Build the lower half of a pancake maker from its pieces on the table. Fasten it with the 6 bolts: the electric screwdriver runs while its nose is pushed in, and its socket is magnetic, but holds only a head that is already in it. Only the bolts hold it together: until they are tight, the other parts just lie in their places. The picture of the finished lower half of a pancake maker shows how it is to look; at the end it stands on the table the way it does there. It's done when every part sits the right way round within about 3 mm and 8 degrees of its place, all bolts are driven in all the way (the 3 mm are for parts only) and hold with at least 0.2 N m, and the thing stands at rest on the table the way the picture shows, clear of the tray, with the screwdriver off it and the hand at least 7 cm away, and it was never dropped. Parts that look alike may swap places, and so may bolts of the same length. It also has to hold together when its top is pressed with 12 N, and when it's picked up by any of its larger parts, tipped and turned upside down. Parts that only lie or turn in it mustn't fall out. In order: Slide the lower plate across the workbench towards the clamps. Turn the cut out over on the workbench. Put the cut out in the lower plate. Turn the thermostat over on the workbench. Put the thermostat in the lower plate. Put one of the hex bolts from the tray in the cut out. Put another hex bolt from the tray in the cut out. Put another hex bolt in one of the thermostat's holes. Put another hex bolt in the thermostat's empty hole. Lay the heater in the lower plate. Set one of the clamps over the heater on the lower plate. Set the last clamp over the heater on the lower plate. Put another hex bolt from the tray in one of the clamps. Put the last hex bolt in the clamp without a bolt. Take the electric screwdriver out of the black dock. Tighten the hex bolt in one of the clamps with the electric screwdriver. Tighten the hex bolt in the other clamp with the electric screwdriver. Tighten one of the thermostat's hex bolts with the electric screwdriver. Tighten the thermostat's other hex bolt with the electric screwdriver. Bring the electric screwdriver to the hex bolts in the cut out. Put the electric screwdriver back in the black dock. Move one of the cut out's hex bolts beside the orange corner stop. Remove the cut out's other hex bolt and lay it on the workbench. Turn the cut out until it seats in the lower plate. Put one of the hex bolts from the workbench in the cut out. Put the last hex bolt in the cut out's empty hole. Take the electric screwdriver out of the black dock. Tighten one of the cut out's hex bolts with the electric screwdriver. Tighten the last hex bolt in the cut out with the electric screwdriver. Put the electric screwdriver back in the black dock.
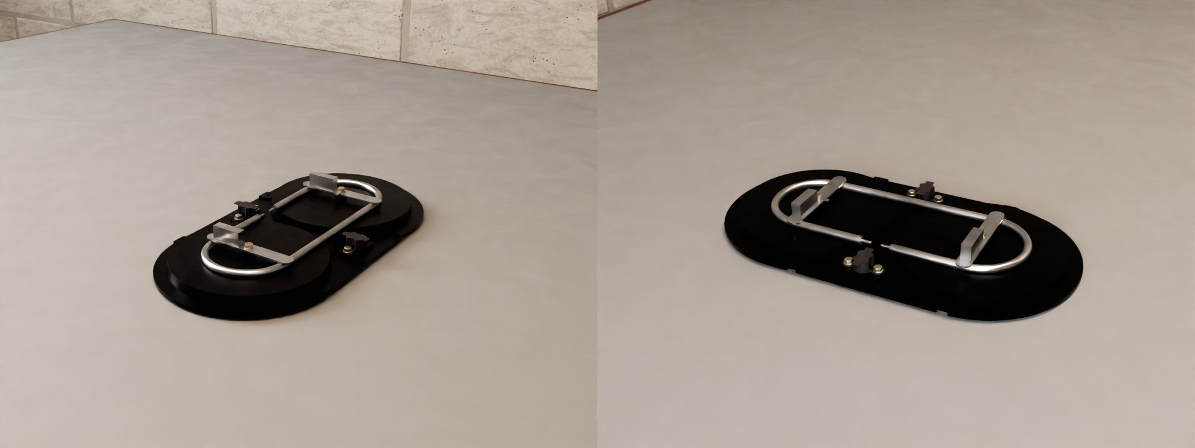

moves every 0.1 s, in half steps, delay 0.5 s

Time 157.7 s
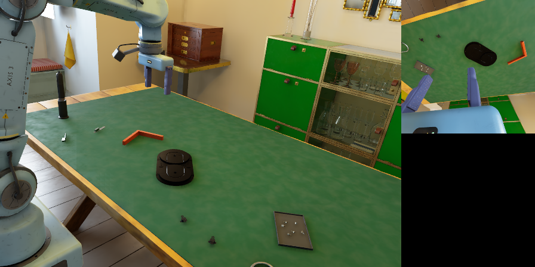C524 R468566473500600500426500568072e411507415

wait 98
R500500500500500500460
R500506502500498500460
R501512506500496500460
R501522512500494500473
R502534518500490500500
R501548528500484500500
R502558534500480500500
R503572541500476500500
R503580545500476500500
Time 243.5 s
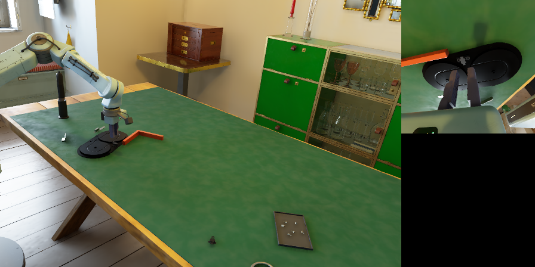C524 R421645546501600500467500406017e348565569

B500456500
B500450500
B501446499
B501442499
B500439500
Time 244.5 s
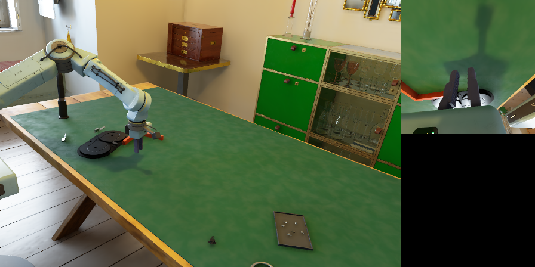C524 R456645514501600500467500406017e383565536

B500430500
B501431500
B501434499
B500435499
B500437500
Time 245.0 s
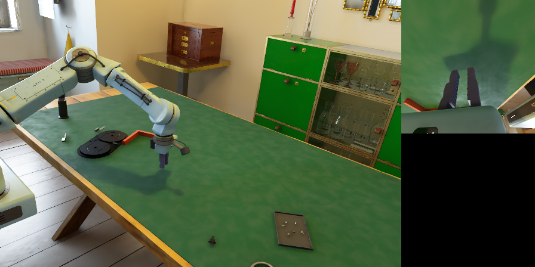C524 R481645491501600500467500406017e405565516

B501441500
B501445500
B500449500
B500453500
B501458500
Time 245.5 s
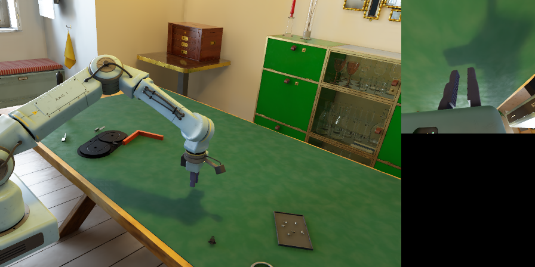C524 R511645463501600500467500406017e438565486

B501464500
B500471500
B500476500
B500482500
B500489500
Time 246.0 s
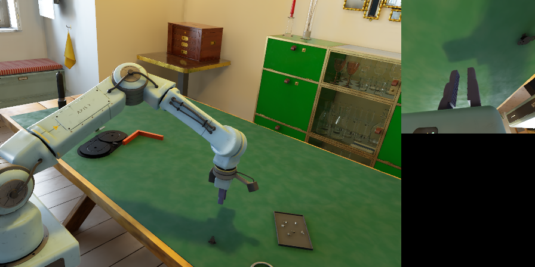C524 R532645444501600500467500406017e459565467

B500495500
hold
hold
hold
hold
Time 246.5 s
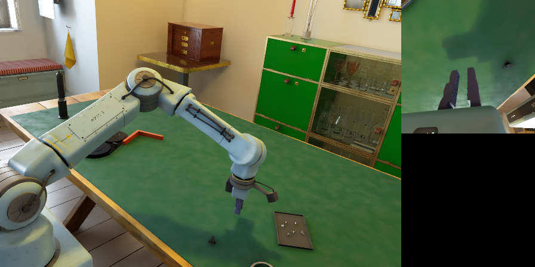C524 R540645436501600500467500406017e467565459

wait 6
R500500500500500500525
R500500500500496498500
R498500498498490498500
R496500498498480496500
R494500497499472494500
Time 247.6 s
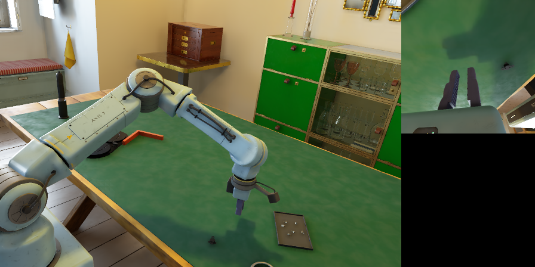C524 R540645436501600500467500406017e467565459

R492500495499468492500
R492500495499466490500
R494498495499464490500
R494500495499464492500
R492500495501466492500
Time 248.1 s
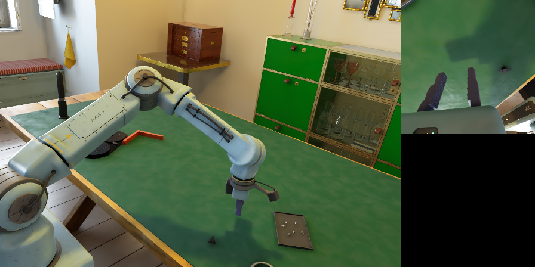C524 R540645436503600500477501403042e467563459

R493500493501466490500
R493500493503466490500
R492500495503464492500
R492500495503464492500
R494500495503466492500
